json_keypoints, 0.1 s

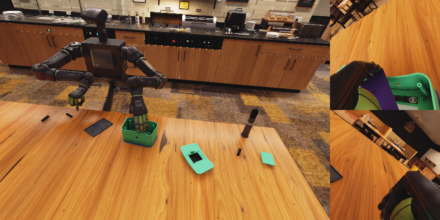R 471 -37 73, 41 -8 -91, 89 -18 42, 0, tips 21 44 80, 17 48 124, 6 44 75, -10 40 67, -22 39 60. L 589 382 116, 1 -3 -100, -91 -42 0, 96, tips 15 16 120, 21 -113 120, 4 -113 122, -12 -113 118, -27 -102 103. Base. Camera 1297 594 748, -80 -7 -59, -12 99 5
{"right": {"points": [421.6, -27.2, 182.0, 462.2, -35.4, 68.9, 480.0, -38.9, 77.3], "thumb": [21.0, 43.9, 80.4], "index": [17.2, 47.6, 124.4], "middle": [5.9, 43.7, 74.6], "ring": [-10.4, 39.7, 66.6], "little": [-22.3, 38.9, 59.8]}, "left": {"points": [587.5, 386.4, 235.7, 536.3, 358.0, 116.0, 641.5, 406.8, 115.6], "thumb": [15.3, 15.6, 120.3], "index": [20.6, -113.4, 120.1], "middle": [4.4, -112.5, 121.5], "ring": [-12.1, -113.1, 118.3], "little": [-27.3, -102.4, 103.2]}, "base": [0.0, 0.0, 0.000]}

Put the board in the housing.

{"right": {"points": [421.4, -27.4, 182.0, 462.1, -35.4, 69.0, 479.9, -38.9, 77.4], "thumb": [21.0, 43.9, 80.5], "index": [17.1, 46.6, 124.5], "middle": [5.8, 43.7, 74.7], "ring": [-10.4, 39.7, 66.5], "little": [-22.4, 38.6, 60.3]}, "left": {"points": [589.0, 388.1, 235.7, 543.3, 352.9, 115.5, 639.6, 417.5, 115.9], "thumb": [13.2, 8.8, 121.6], "index": [20.2, -102.6, 123.9], "middle": [4.8, -109.5, 121.7], "ring": [-12.5, -108.9, 119.7], "little": [-28.0, -105.9, 100.6]}, "base": [0.3, 0.2, 0.000]}
